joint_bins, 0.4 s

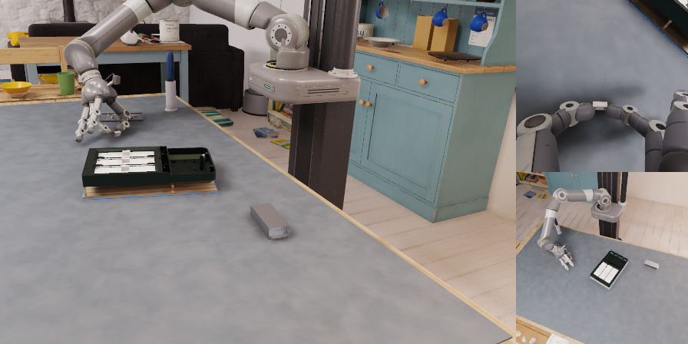R joints 46 67 40 76 -37 86 -75, 598 -106 18, -25 53 -81, 81 57 12, 16, tips 0 -24 158, 30 119 162, 0 15 160, -30 119 162. Torso joints 705. Base. Camera 809 1403 490, -40 -84 -37, -91 41 5

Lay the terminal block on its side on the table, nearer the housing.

126 138 126 114 126 147 116 20 128 128 128 128 128 128 128 128 128 128 128 128 128 128 128 128
